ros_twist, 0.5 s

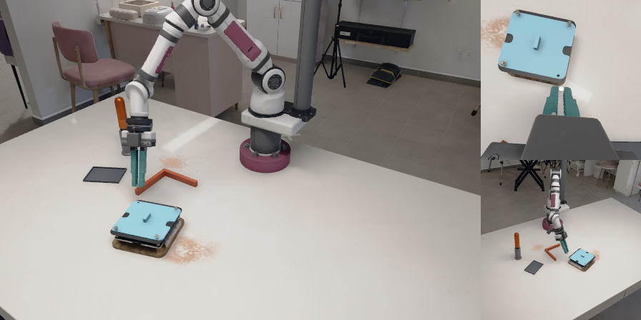R 412 -160 851, 38 19 -90, 41 -91 -2, 8. Camera 973 529 1455, -71 -46 -53, -54 84 0

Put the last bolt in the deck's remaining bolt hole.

twist: {linear: {x: 0.037, y: 0.033, z: -0.029}, angular: {x: 0.11, y: -0.03, z: -0.12}}
gripper: {position: 0.000}
